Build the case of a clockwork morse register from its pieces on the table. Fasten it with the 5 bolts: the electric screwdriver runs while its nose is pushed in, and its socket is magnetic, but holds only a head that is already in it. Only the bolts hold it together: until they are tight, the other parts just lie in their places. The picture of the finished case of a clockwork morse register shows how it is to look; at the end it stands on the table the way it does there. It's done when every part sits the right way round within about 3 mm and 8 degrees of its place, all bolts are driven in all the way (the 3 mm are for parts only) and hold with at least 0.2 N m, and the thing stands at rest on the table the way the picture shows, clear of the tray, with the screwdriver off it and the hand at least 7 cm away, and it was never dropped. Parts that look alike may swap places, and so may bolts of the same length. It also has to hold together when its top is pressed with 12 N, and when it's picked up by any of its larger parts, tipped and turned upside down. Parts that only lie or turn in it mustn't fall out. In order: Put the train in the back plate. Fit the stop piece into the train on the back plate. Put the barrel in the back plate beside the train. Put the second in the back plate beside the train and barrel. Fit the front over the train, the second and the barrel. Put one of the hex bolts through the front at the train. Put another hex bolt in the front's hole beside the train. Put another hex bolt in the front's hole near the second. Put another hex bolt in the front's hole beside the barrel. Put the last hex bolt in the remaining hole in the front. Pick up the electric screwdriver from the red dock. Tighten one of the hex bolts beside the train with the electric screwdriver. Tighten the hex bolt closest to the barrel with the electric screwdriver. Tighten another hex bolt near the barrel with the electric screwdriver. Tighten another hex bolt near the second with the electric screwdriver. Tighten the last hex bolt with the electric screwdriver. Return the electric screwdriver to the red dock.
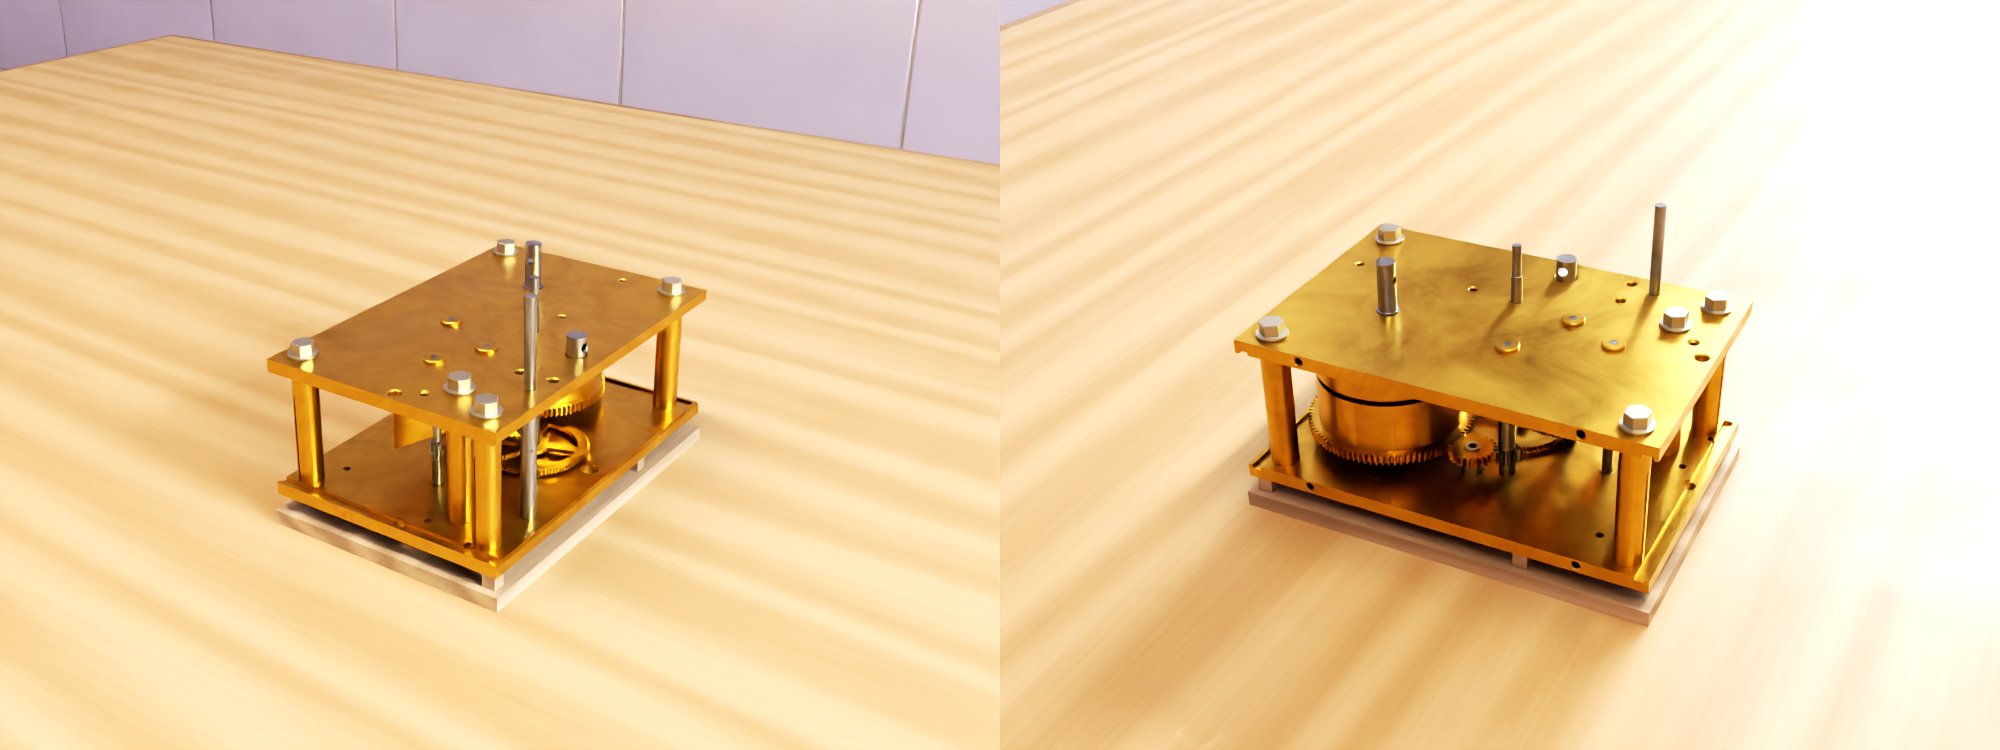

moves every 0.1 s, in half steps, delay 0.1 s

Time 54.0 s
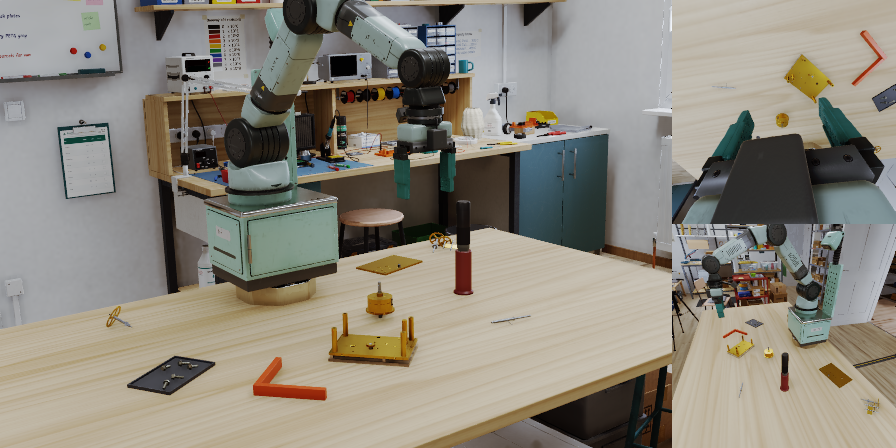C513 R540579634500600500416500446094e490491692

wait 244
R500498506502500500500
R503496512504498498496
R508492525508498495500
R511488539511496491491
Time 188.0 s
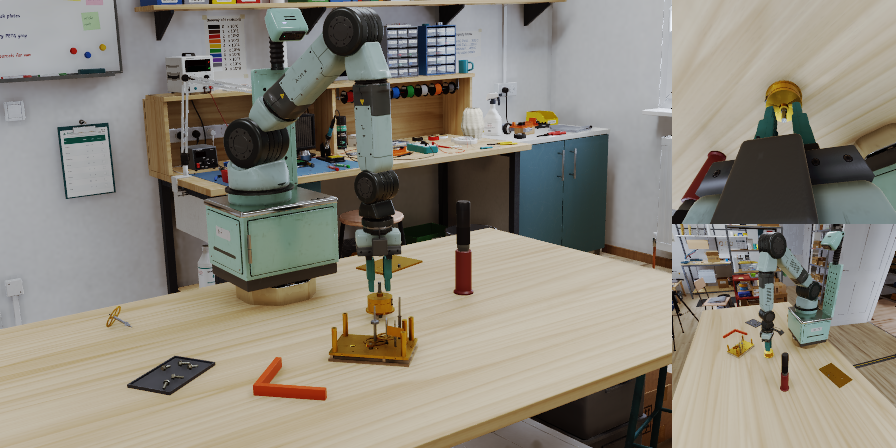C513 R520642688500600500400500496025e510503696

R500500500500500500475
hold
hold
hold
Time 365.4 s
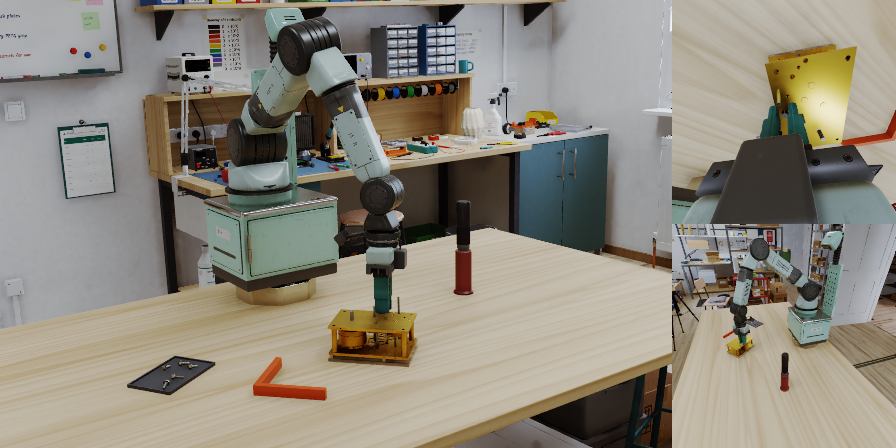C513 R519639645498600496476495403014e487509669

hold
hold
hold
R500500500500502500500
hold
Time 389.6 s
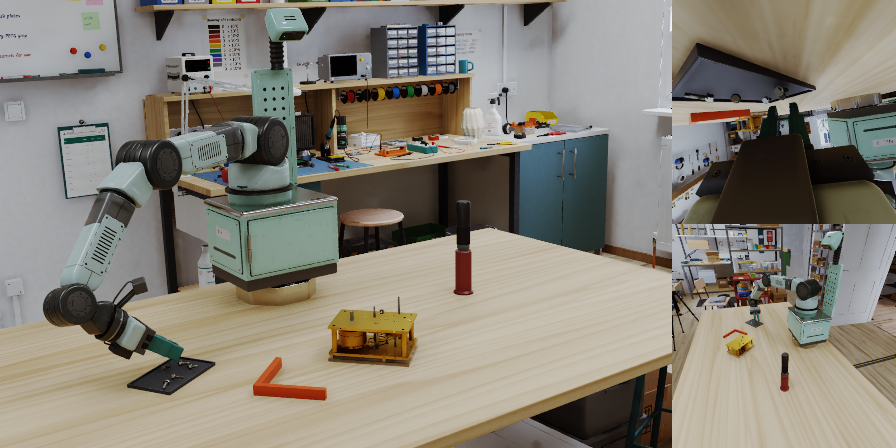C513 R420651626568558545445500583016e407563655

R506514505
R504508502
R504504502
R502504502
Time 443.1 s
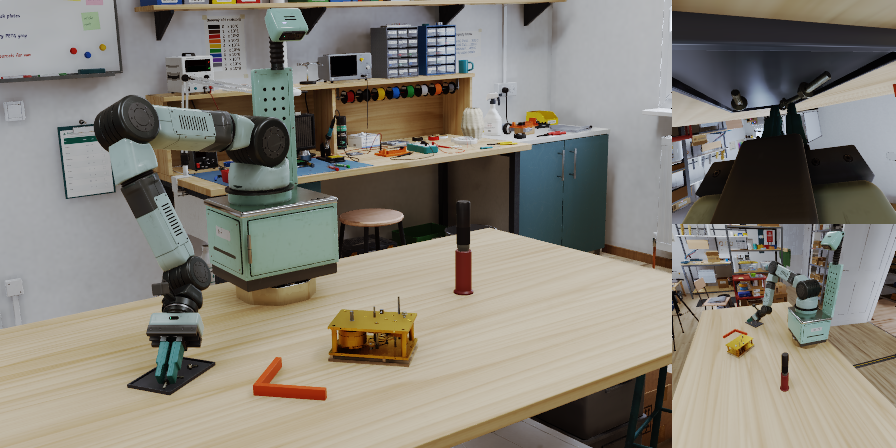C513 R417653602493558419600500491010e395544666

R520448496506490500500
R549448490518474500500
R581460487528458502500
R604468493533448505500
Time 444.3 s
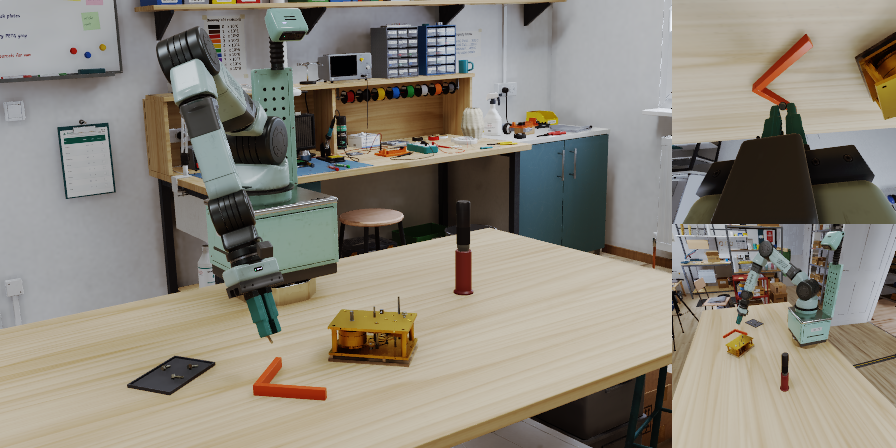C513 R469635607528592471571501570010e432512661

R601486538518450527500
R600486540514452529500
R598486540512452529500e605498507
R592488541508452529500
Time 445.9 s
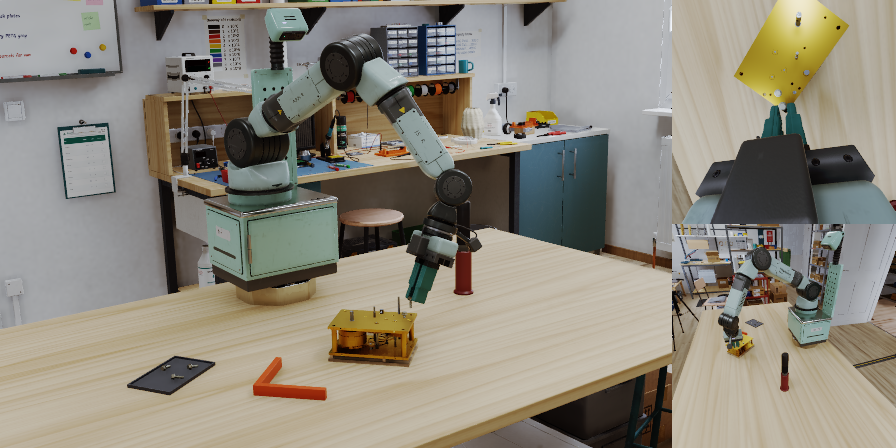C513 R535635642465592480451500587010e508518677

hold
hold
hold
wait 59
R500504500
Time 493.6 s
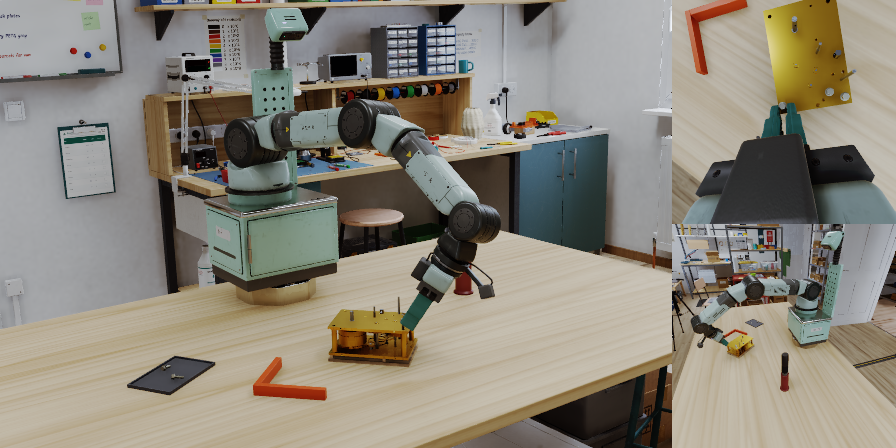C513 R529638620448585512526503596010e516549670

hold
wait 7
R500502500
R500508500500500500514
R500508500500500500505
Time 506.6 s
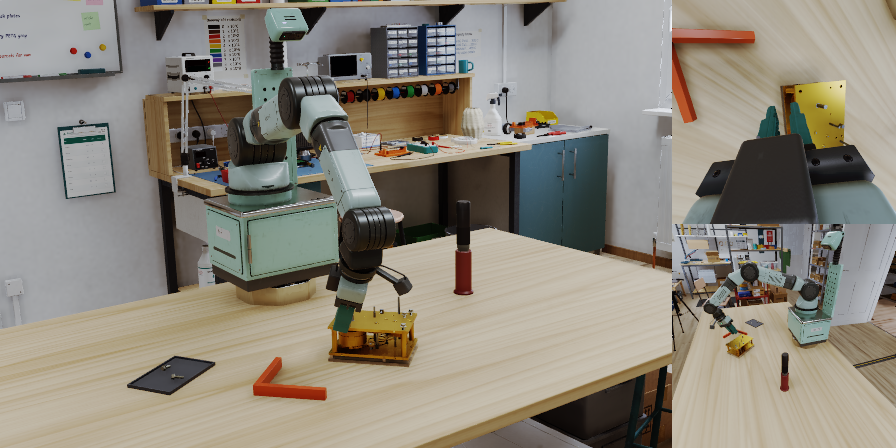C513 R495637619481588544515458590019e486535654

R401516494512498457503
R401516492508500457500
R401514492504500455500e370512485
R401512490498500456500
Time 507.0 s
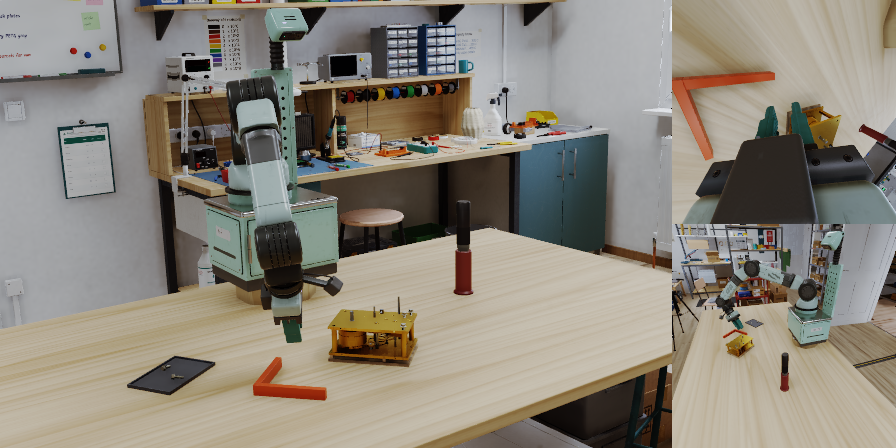C513 R474640618508586551499449586022e461535648

R399512488494502456500
R401512486490502457500
R401512486484502457500
R399512486480504457504
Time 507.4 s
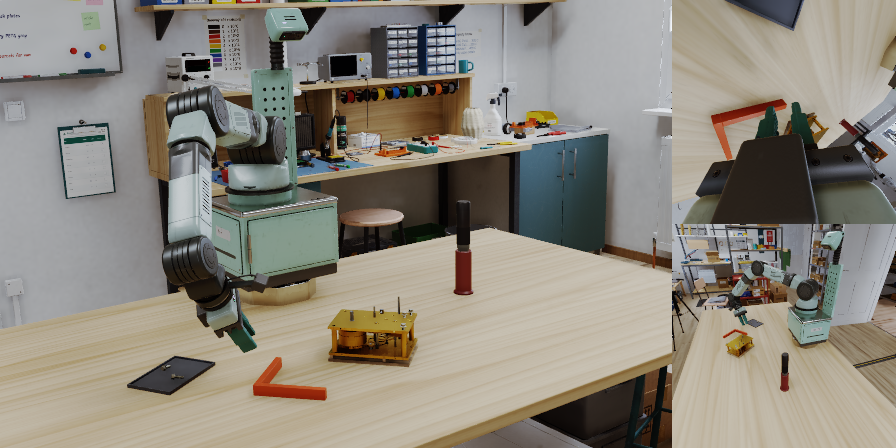C513 R452643615536581546483457589022e434539648

R403512486477506462500
R396514485471506464500e387546542
R402512484469506466500
R412512485472506472497
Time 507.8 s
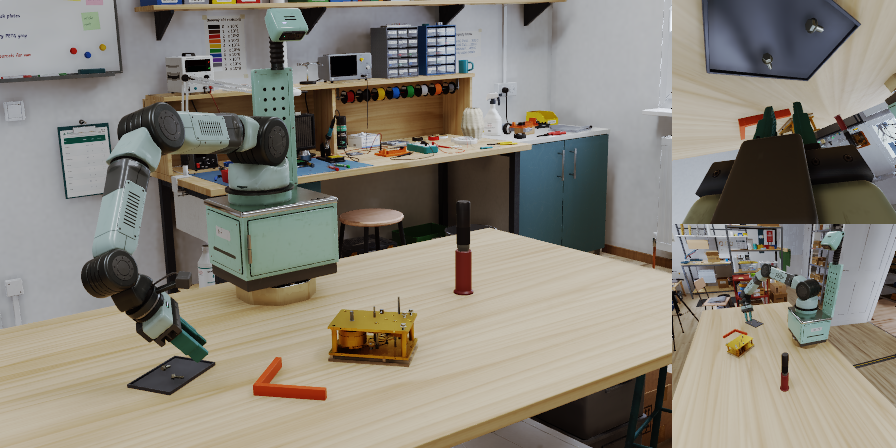C513 R430645612560575529478481596026e409547655

R435508487476506480500
R453506492483504487500
R473502494489502493500
R490502499
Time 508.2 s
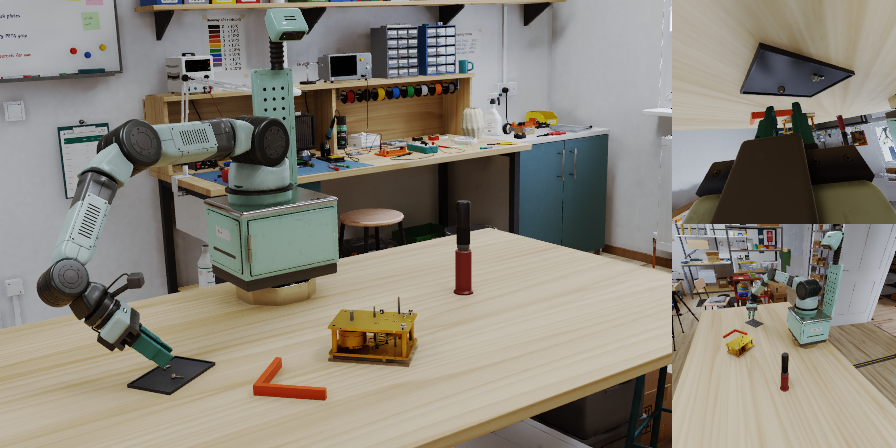C513 R417647610571569515480499598023e396556663

hold
hold
hold
hold
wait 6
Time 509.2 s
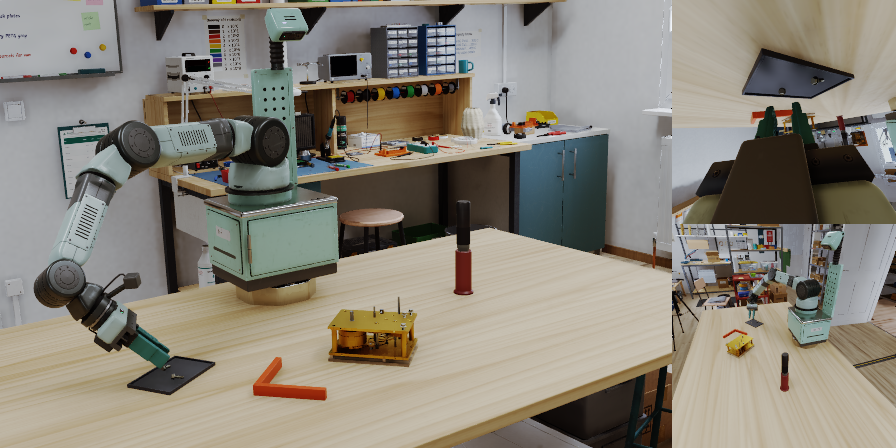C513 R417647610571569515480500598023e395557663

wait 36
R500500500500500500503
R502502500
R504506500500500500495
R510512501
R514516503500498500490
R518520504
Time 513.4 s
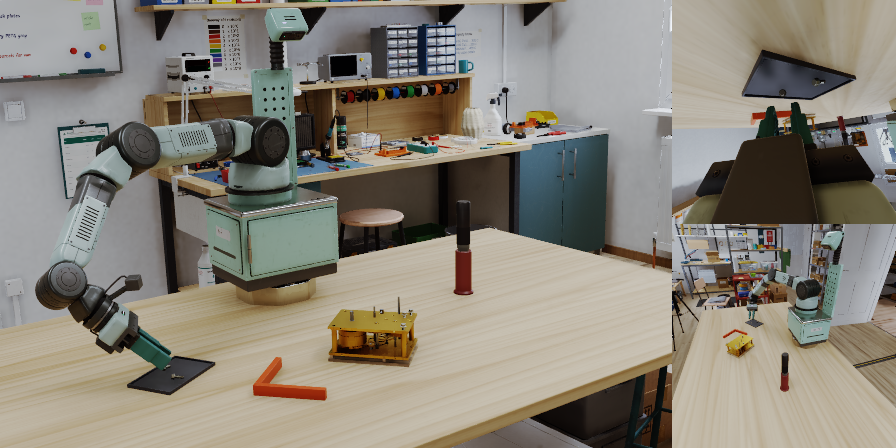C513 R418648610571569515480500598018e395557663

R516522503
R512520503
R506514501
R504508502
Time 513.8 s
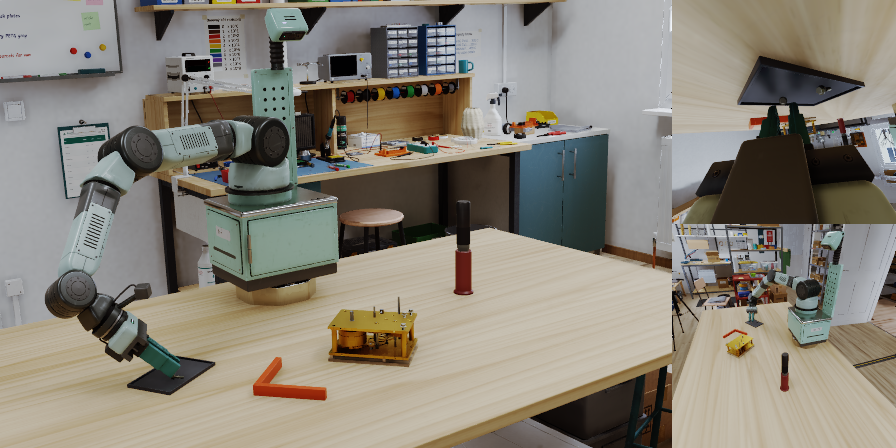C513 R421653611571569515479500598016e396559662

R502504500
R502504500
hold
hold
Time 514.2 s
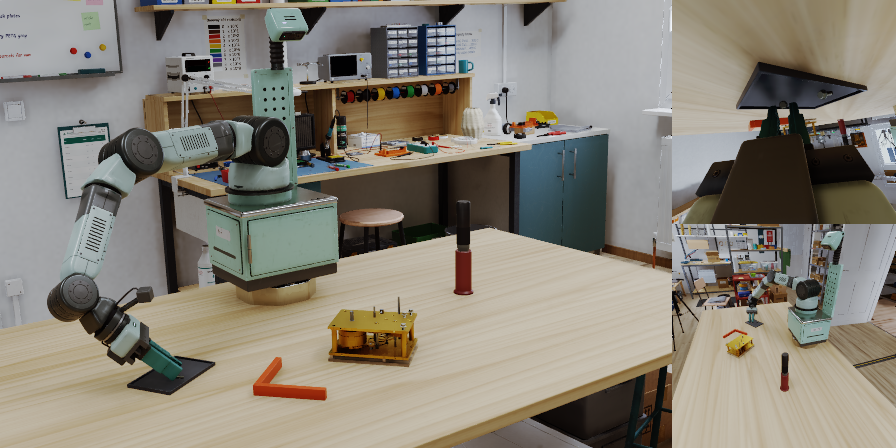C513 R422654611571569515479500598016e396560662

R500502500500500500483
hold
hold
hold
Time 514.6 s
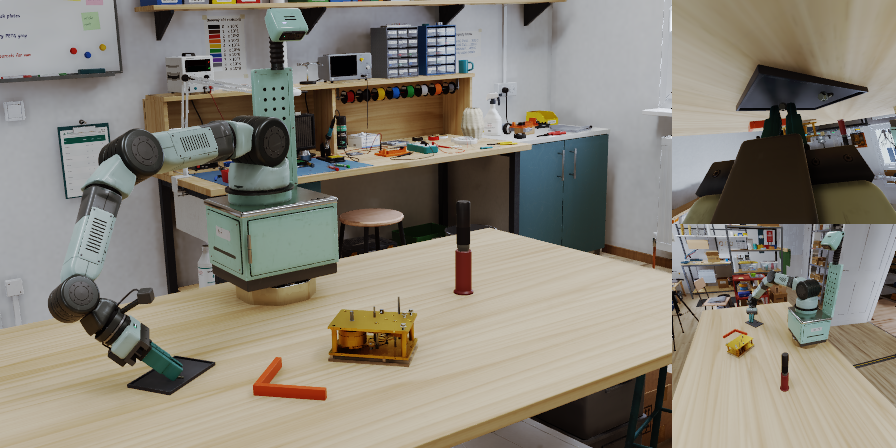C513 R422654611571569515479500598011e396561662

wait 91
R500496500
R500486500
R504472502498498500500
R512456505492490501500
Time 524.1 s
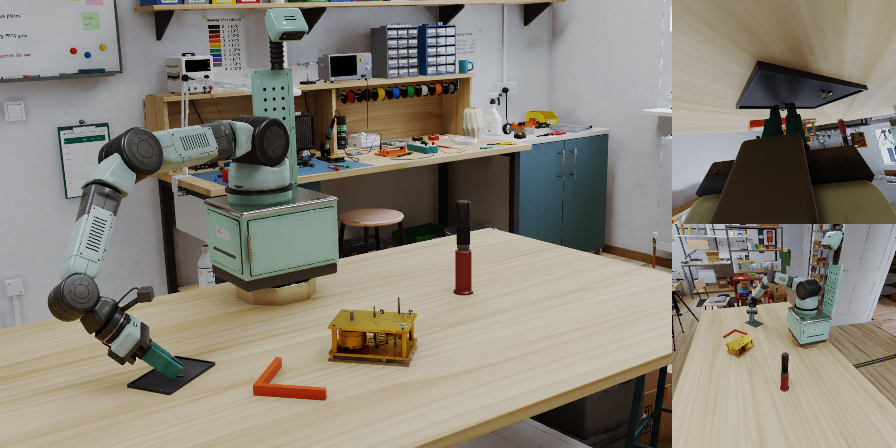C513 R422653611571569515479500598010e396559662

R527452508480480502500
R545464514466466503500
R558478519456456502500e497442516
R564484521452452502500
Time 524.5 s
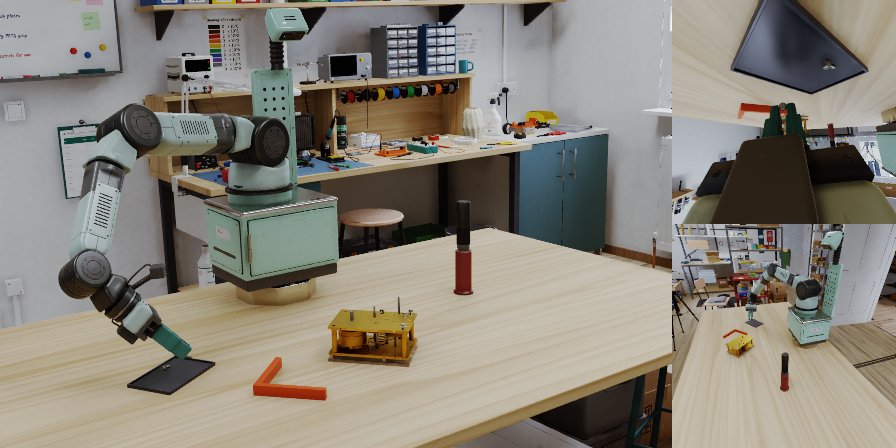C513 R428645613567572515465514593010e396547664

R566484519452450504500
R564484517454450504500
R564484517454448504500
R562484517454446504500e503470510
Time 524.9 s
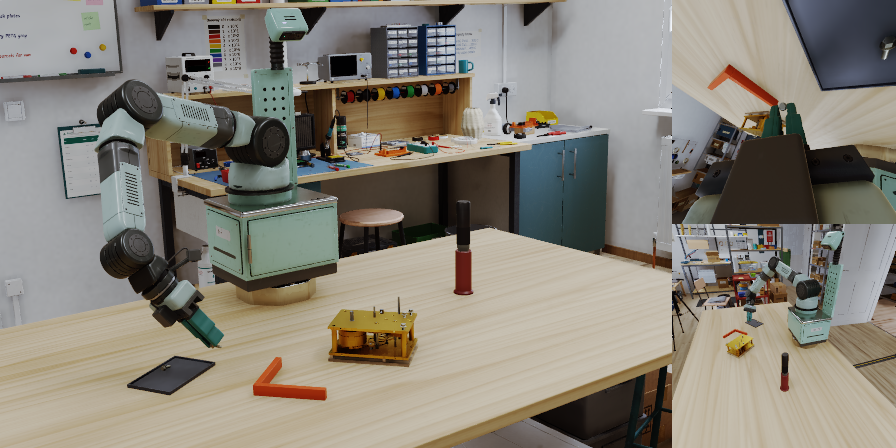C513 R442641617560579512434541564010e397537666

R560484517454446504500
R560484517456448502500
R560486517456448502500
R560484517456446504500
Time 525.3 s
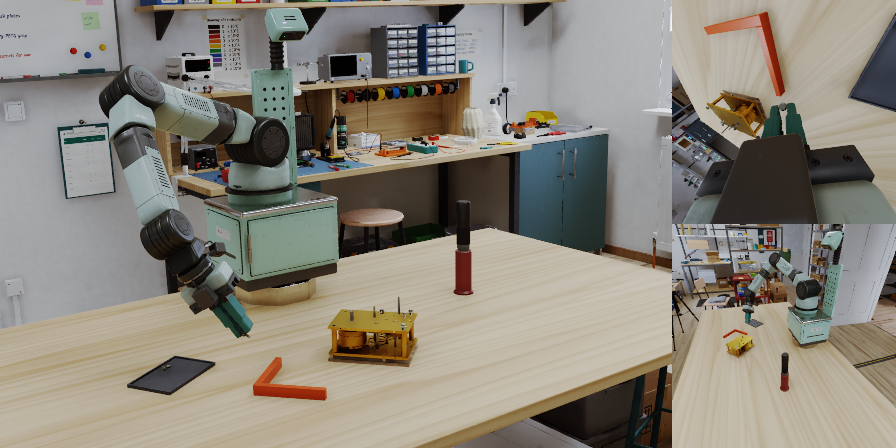C513 R455638621554584507417553516010e398530668

R562484517458446503500
R559484515458448503500
R559484515458448503500
R562484517456444504500
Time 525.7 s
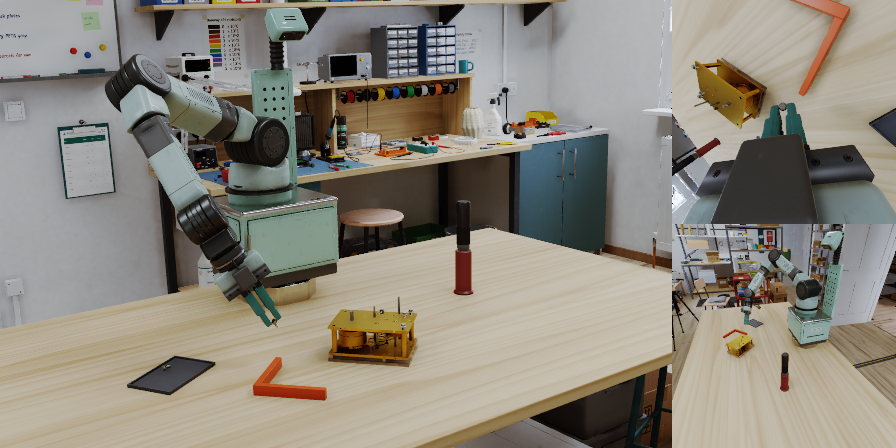C513 R468635624550586500419547466010e402525668

R559484515458446503500
R559484515458446502500
R559484515458446502500
R560486517458446503500
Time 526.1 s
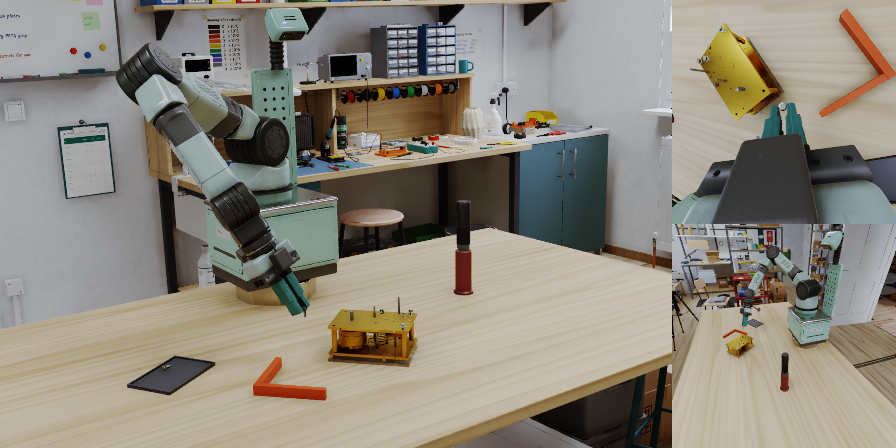C513 R481631627550587492441527423010e409520666

R555496515462452503500
R535520509474468502500
R518536504486482501500
R506536501
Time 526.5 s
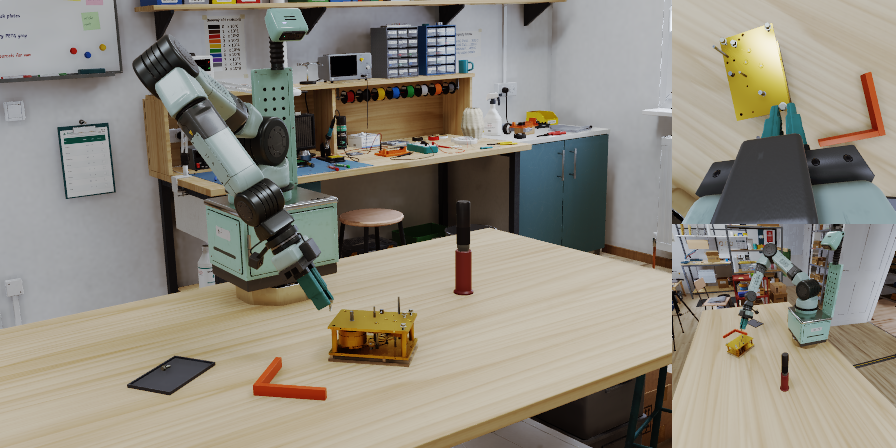C513 R492631630551585487471503404010e418517663

R502524500
R500510500
R500502500
hold
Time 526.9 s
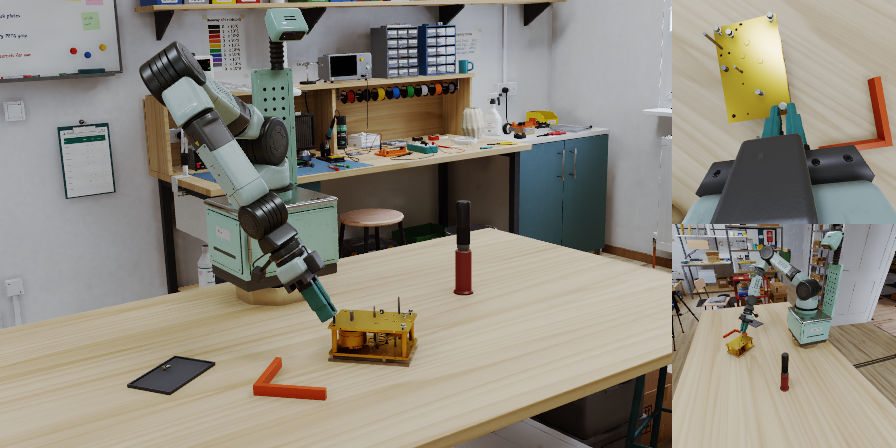C513 R493637630551585486474501404010e421520660

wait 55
R500502500
R500506498502500498500
R500508498504500498500
R498508500
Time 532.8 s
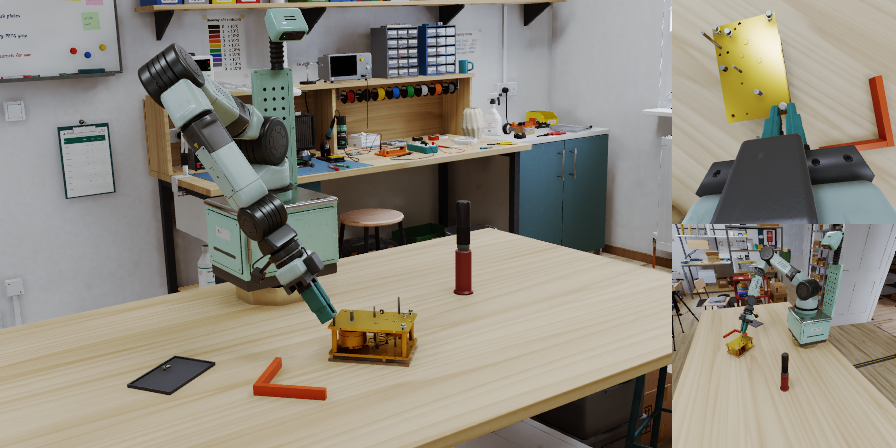C513 R493638630552585487473502404010e420521660

R498506500
hold
hold
hold
hold
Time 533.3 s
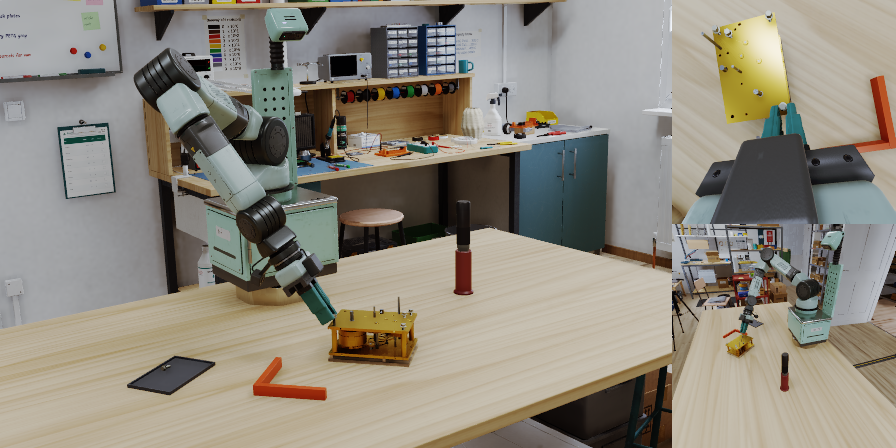C513 R493638630553584488474502404010e418523659

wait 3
R498502500
R498498500
R498496500
R498496502
R498500502
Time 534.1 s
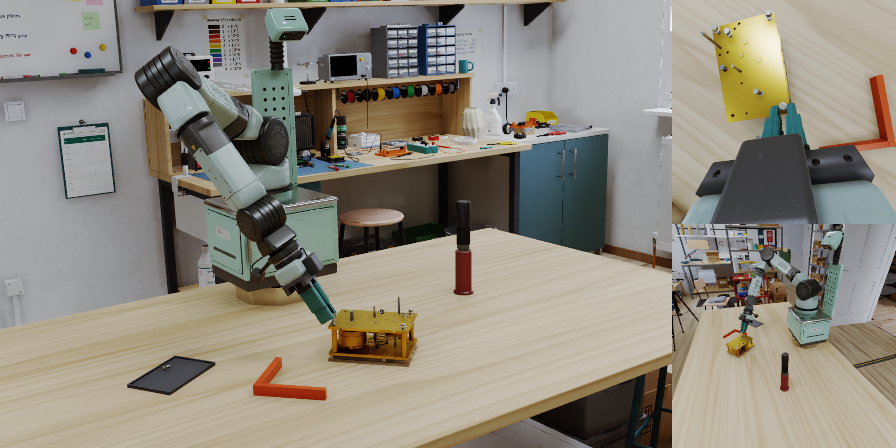C513 R493637630552585488473503404010e419522660

R498504500
R500506500
R500506500
R500506502
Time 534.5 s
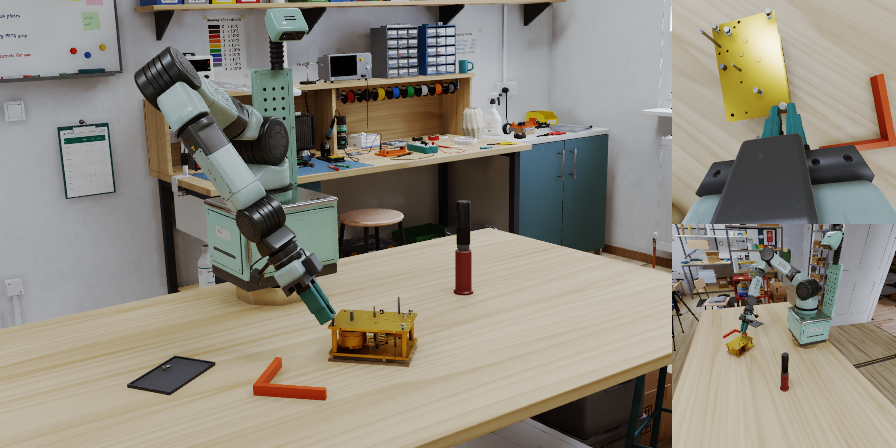C513 R493638630552584488473502404010e418523660

hold
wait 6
R498502502
R498498502
R500496500
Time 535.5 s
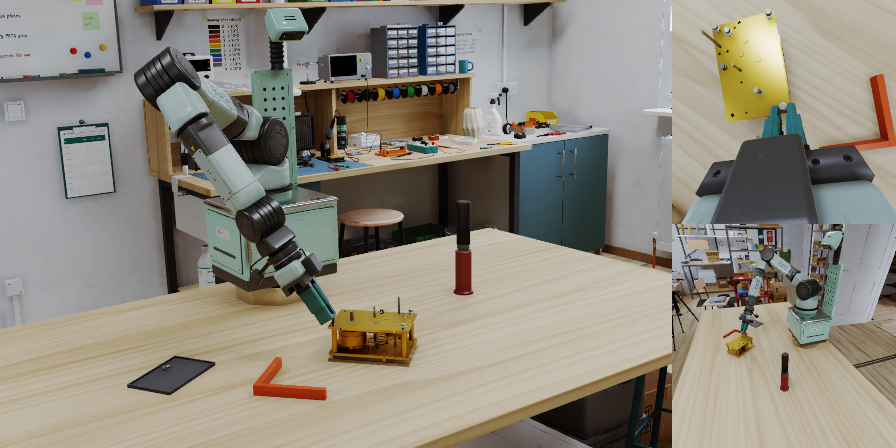C513 R492638630552584488473502404010e418523660

hold
R500500500
R500504500
R500506500
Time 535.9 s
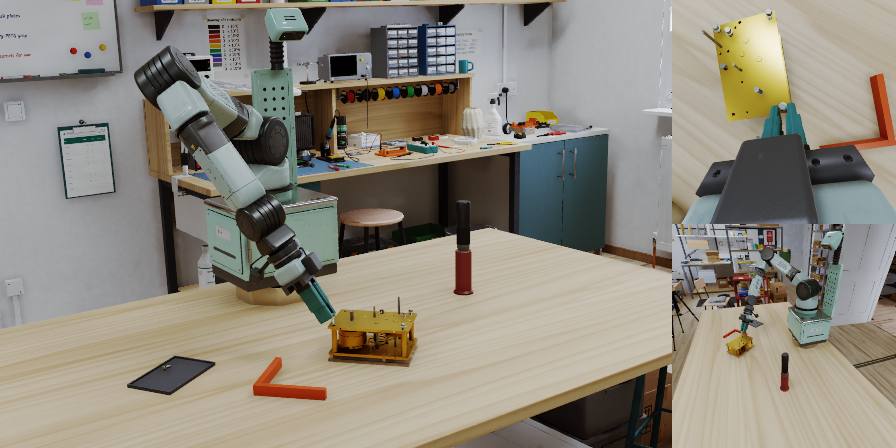C513 R492637630552585488473503404010e418522660

R500506500
R500506500
hold
hold
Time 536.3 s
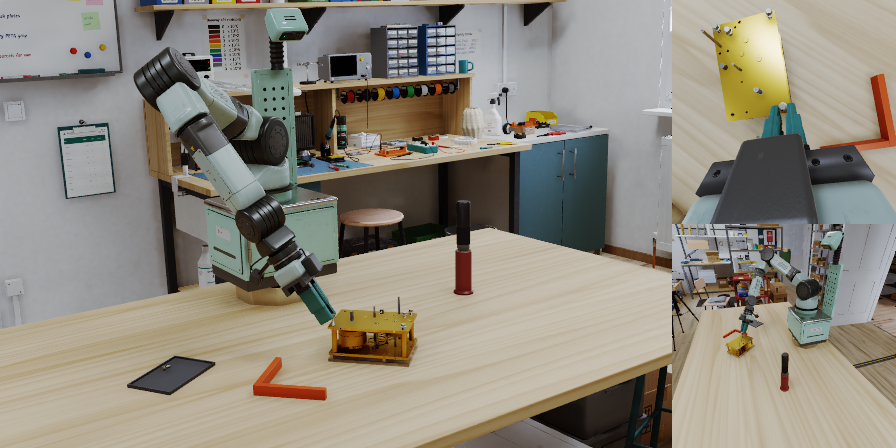C513 R492638630553584488474502404010e418523660

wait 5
R500502500
R500498500
R500494500
R500490500
hold
hold
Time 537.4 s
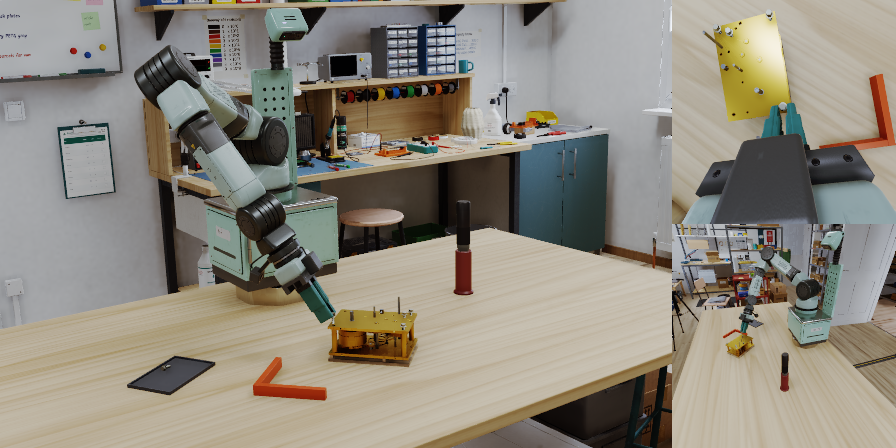C513 R492637630552585488473503404010e418522660

hold
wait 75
R502506498
R502510498
R502510500
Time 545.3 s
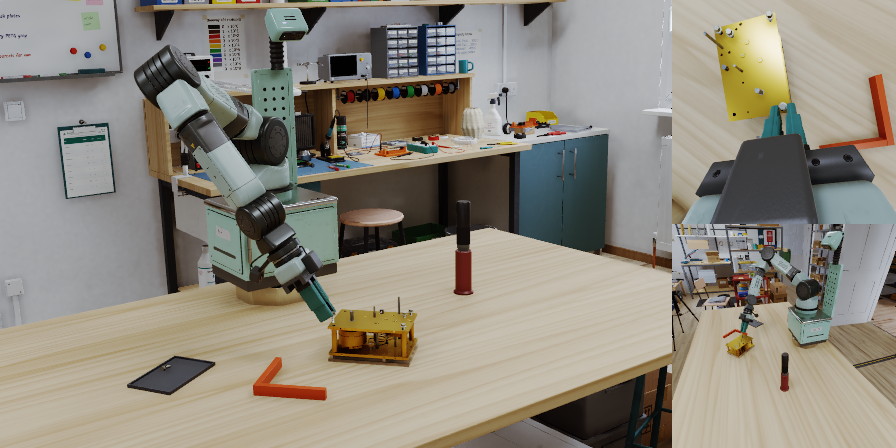C513 R493637630552584488473503404010e418522660

R500508500
hold
hold
hold
